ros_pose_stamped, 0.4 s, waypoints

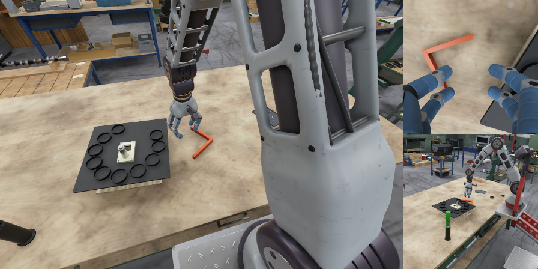R 755 102 131, 0 1 -100, -31 95 0, 50, tips 18 -33 146, 18 33 147, -18 34 147, -18 -33 147. Base. Head -16 48. Camera 290 168 614, 64 -18 -74, -27 -96 0
pose: {position: {x: 0.7551, y: 0.1022, z: 0.1305}, orientation: {x: -0.157, y: 0.988, z: 0.002, w: 0.003}}
gripper: {position: 0.0502}
thumb: {thumb_x: 0.0183, thumb_y: -0.0331, thumb_z: 0.1460}
index: {index_x: 0.0184, index_y: 0.0331, index_z: 0.1468}
middle: {middle_x: -0.0184, middle_y: 0.0336, middle_z: 0.1471}
ring: {ring_x: -0.0184, ring_y: -0.0334, ring_z: 0.1469}
base: {forward: 0.0000, left: 0.0000, turn_left: 0.000}
head: {pan: -0.277, tilt: 0.838}

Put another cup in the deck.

pose: {position: {x: 0.7139, y: -0.0444, z: 0.1309}, orientation: {x: -0.157, y: 0.988, z: 0.000, w: 0.001}}
gripper: {position: 0.0510}
thumb: {thumb_x: 0.0187, thumb_y: -0.0348, thumb_z: 0.1469}
index: {index_x: 0.0184, index_y: 0.0339, index_z: 0.1466}
middle: {middle_x: -0.0184, middle_y: 0.0346, middle_z: 0.1471}
ring: {ring_x: -0.0184, ring_y: -0.0343, ring_z: 0.1469}
